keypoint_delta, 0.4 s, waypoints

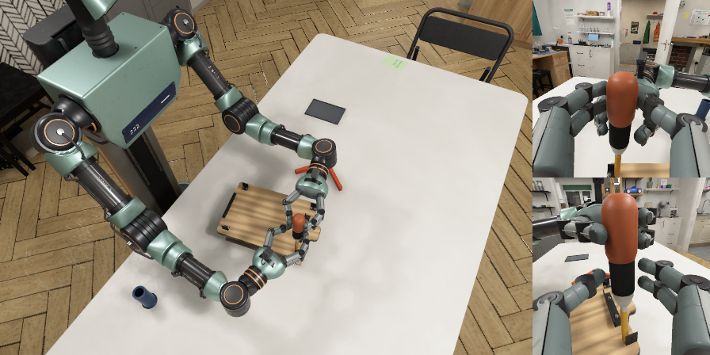R 35 879 404, 66 3 75, 75 -2 -66, 37, tips 0 -27 145, 12 27 146, -12 27 146. L 43 831 412, -37 2 -93, -93 0 37, 26, tips 0 23 144, 12 -21 146, -12 -21 146. Base. Camera 1088, -4 83 56, 100 5 0

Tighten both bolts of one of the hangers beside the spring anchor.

R500501500510497491490499509t500509500i500493501m500493501 L500501500512500494486500505t500469485i500527487m500526489 B500501500
